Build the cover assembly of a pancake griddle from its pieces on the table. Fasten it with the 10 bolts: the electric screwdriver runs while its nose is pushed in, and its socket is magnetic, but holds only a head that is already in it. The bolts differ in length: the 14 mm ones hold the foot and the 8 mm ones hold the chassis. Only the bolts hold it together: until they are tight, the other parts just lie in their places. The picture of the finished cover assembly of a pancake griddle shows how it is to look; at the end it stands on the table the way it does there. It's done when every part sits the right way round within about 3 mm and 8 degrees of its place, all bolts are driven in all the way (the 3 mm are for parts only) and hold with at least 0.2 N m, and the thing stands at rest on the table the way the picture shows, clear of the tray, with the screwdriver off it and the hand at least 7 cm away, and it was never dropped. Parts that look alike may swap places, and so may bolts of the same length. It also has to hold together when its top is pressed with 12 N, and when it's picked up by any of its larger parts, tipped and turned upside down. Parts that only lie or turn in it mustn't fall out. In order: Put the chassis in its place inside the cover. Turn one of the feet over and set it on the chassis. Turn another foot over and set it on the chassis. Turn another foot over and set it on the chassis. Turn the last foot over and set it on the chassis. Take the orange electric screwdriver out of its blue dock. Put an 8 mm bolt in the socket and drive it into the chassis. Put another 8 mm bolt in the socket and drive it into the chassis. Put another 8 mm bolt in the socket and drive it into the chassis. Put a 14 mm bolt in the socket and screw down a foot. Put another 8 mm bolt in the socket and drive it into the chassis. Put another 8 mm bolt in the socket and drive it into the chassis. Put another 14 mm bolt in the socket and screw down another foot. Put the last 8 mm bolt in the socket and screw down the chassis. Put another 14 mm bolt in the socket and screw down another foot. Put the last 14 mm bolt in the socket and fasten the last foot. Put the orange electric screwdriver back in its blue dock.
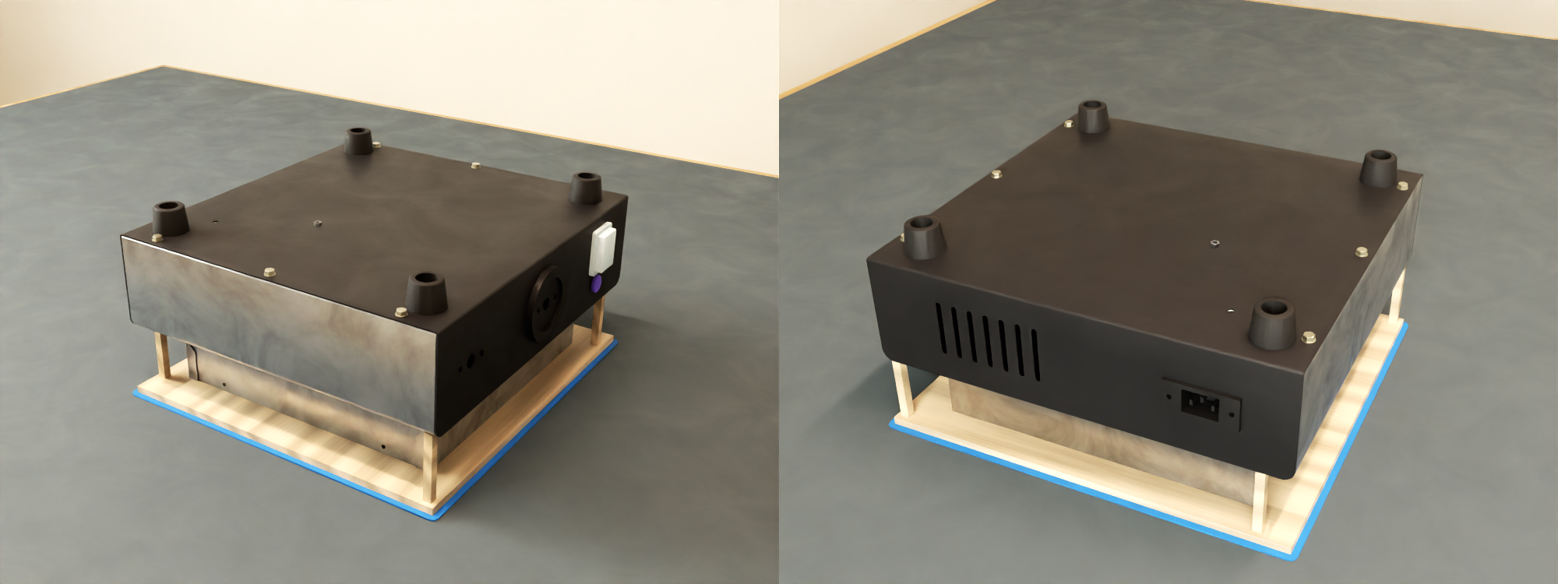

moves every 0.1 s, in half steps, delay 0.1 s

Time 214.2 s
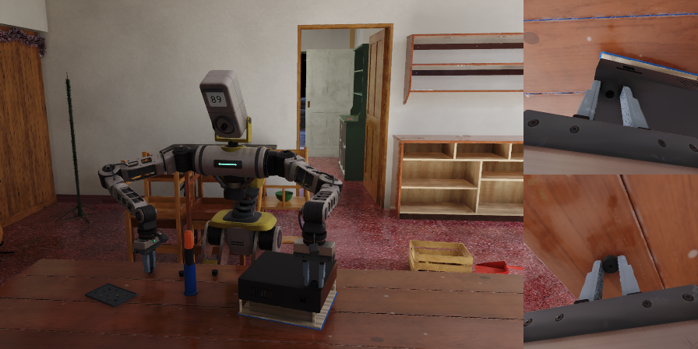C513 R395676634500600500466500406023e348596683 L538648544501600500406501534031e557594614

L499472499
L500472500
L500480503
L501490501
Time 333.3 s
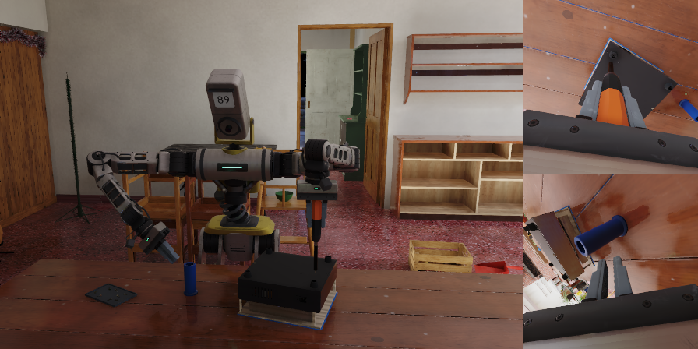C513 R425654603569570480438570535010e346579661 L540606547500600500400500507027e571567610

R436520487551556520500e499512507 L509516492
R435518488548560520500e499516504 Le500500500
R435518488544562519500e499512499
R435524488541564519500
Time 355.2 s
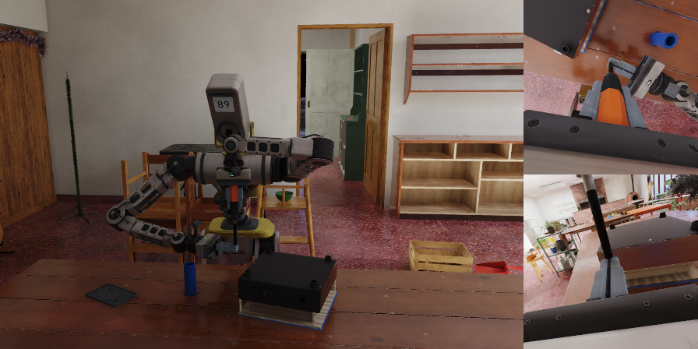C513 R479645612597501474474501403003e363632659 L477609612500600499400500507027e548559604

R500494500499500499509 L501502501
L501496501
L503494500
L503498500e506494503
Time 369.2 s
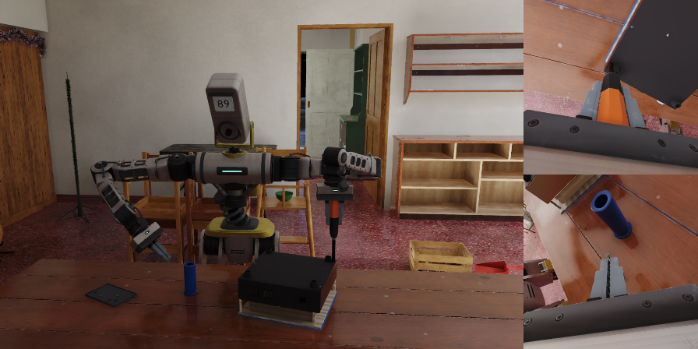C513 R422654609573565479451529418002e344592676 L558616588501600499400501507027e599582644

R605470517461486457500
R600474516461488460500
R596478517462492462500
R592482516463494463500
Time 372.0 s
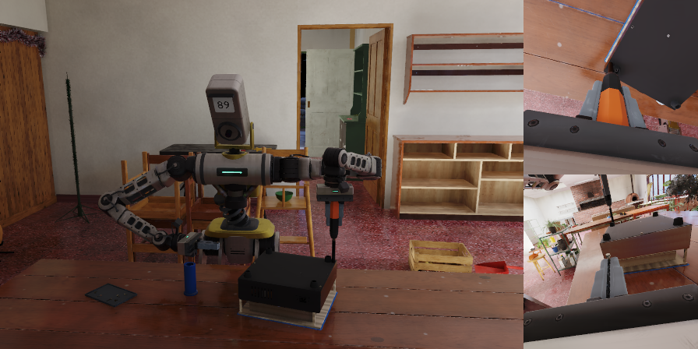C513 R462645616597500474474500403002e352621668 L558617588501600499400501506027e599581644

hold
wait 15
L501506499
L501500499
L501492499
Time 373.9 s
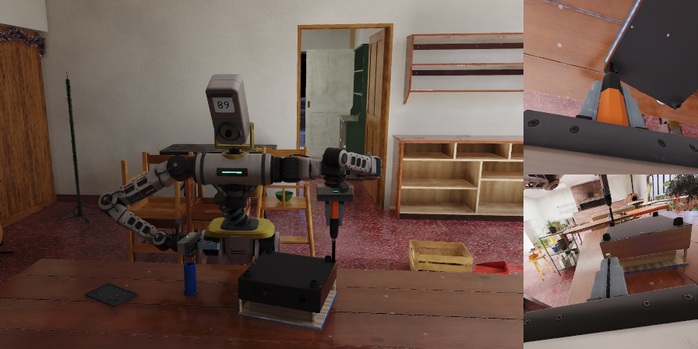C513 R462645616597500474474500403002e352621668 L559617588501600500400501507027e599582644

L500484500
R503500500 L497470500
R507500499 L492452503
R518500496 L479452507
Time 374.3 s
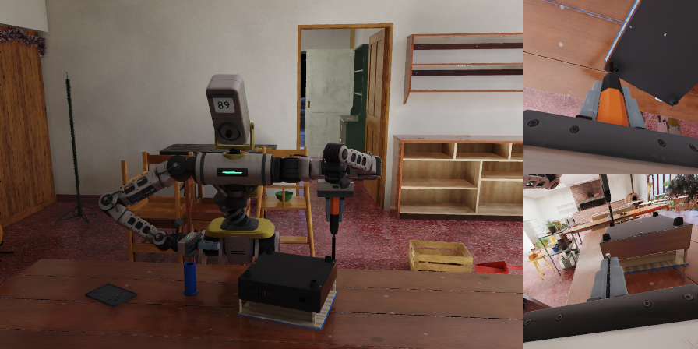C513 R463645616597500474474500403002e353621668 L558612588501600500400500507027e598581643

R530500493 L462460513
R541500490499500501500 L439476521
R550502488 L419486526
R551502489 L409492528
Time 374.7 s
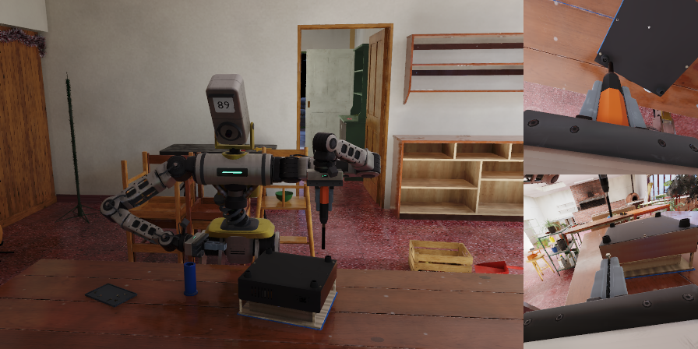C513 R469645615597500474474500403002e356625664 L550605590501600500400501507027e596577639

R544502490 L407494528
R531500492 L407494528
R518498496500500500500 L408496529e462470453
R507498499 L407498531
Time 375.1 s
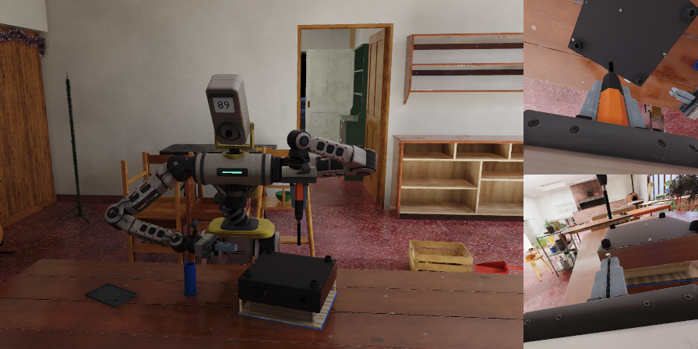C513 R478646612597500474474500403002e361631658 L531604596501600500400501507027e590573630

L405500532
L404496531
R500500500 L405492529
L407494528
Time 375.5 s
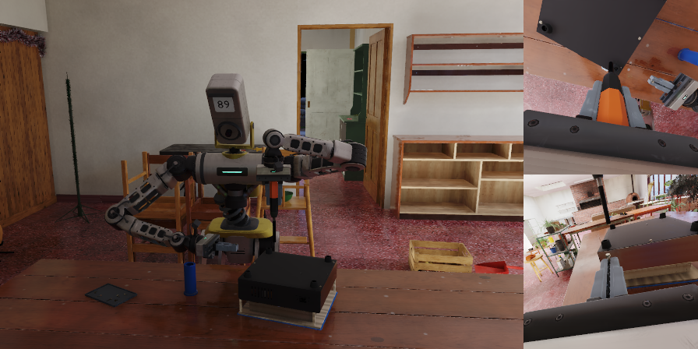C513 R479645612597500474474500403002e362631658 L511604603501600500400501507027e578567618

L409496528
L411496526e421466466
L415494525
L429498522
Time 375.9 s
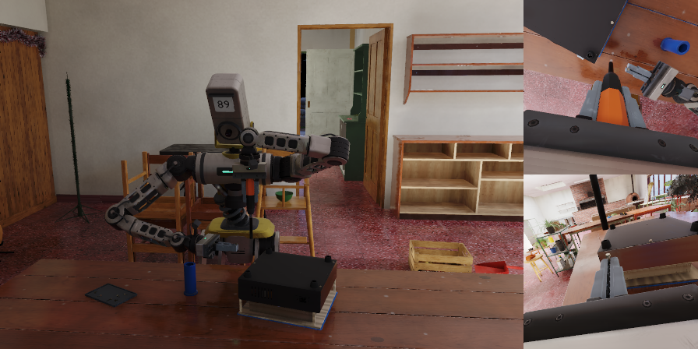C513 R479645612597500474474500403002e362631657 L489603610501600500400501507027e562560609

L448504518
L467504513
L482500507
L492498503
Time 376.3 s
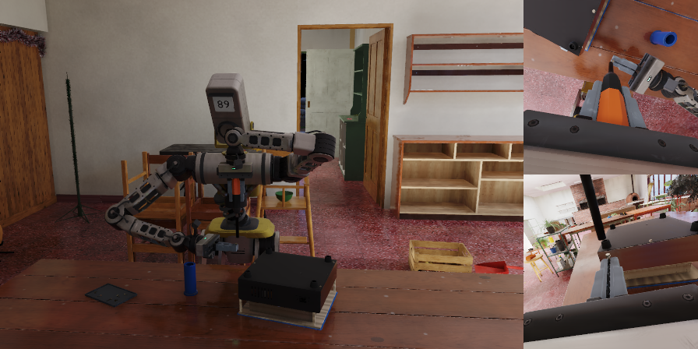C513 R479645612597500474474500403002e362631658 L479603613501600500400501507027e550557606

hold
hold
hold
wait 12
R500500500500500500509
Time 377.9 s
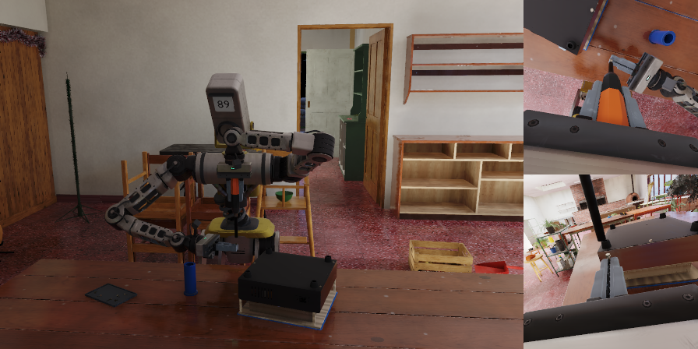C513 R479645612597500474474500403002e362631658 L478603613500600500400500507027e549556605

hold
hold
hold
hold
hold
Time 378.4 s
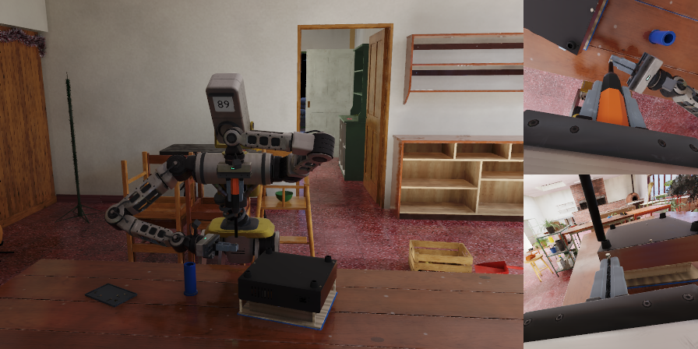C513 R479645612597500474474500403003e362631658 L478603613500600500400500507027e549556605

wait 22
L499502499
L496506499
L496512499
L496516499
L497518500
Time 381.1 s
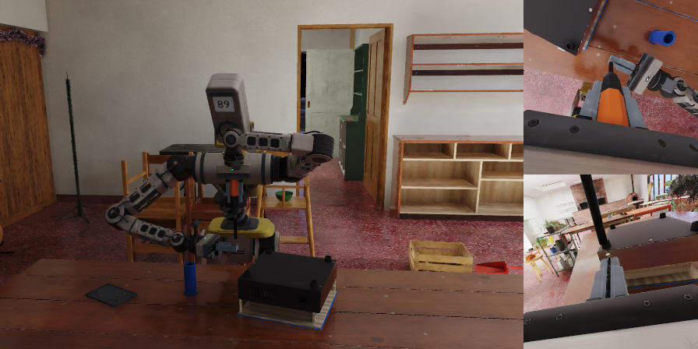C513 R479645612597500474474500403003e362631658 L477605613501600500400500507027e548557605

L500518500
L500516500
L500514500
L499512501
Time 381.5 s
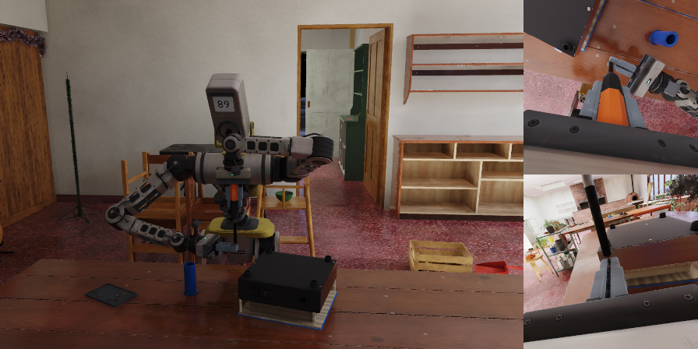C513 R479646612597501474474500403003e362631658 L477609613500600500400500507027e548559604

R501496501499500499509
L501500501
L503494500
L504494499
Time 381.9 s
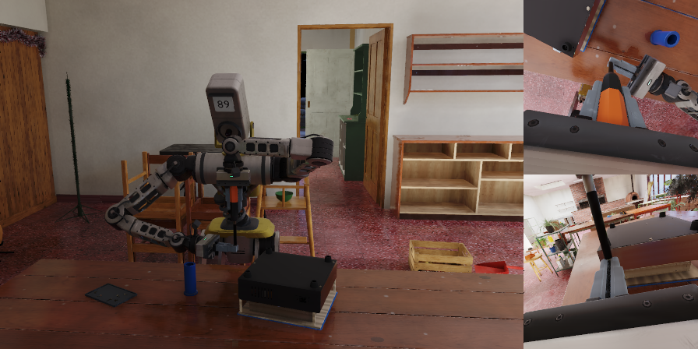C513 R479646612596501474474500404003e362631658 L477610613501600500400501507027e548559604

L504498499
L503502500
L501508501
L501510501
